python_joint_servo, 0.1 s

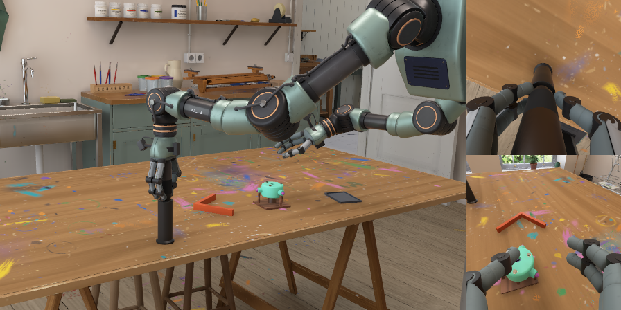R joints 29 -9 59 51 -61 8, 659 25 162, 40 79 -47, 91 -41 9, 59, tips 0 -39 145, 12 38 147, -12 37 147. L joints 28 37 62 32 -96 98, 513 542 134, -2 1 -100, 42 -91 -1, 25, tips 0 21 146, 12 -21 147, -12 -22 147. Torso joints 788. Base. Camera -790 1260 553, 80 -57 -21, -58 -82 3
right.servo_j([0.507, -0.154, 1.022, 0.897, -1.069, 0.138])
right.gripper.move(0.059)
right.move_thumb(0.000, -0.039, 0.145)
right.move_index(0.012, 0.038, 0.147)
right.move_middle(-0.012, 0.037, 0.147)
left.servo_j([0.494, 0.654, 1.075, 0.556, -1.672, 1.708])
left.gripper.move(0.025)
left.move_thumb(0.000, 0.021, 0.146)
left.move_index(0.012, -0.021, 0.147)
left.move_middle(-0.012, -0.022, 0.147)
torso.move(0.788)
base.move(0.000, 0.000, 0.000)

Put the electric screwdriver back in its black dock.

right.gripper.move(0.060)
right.move_middle(-0.012, 0.038, 0.147)
left.servo_j([0.495, 0.651, 1.072, 0.554, -1.670, 1.707])
left.gripper.move(0.027)
left.move_thumb(0.000, 0.022, 0.145)
left.move_index(0.012, -0.022, 0.147)
